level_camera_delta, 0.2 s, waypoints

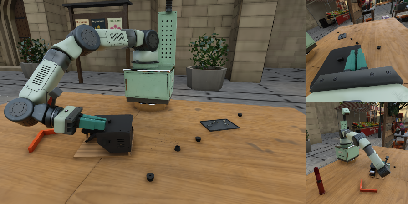R -163 233 471, 97 21 9, 8 4 -100, 8. Camera 353, 0 32 95, 100 0 0

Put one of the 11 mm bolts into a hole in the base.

R498502500500500500492
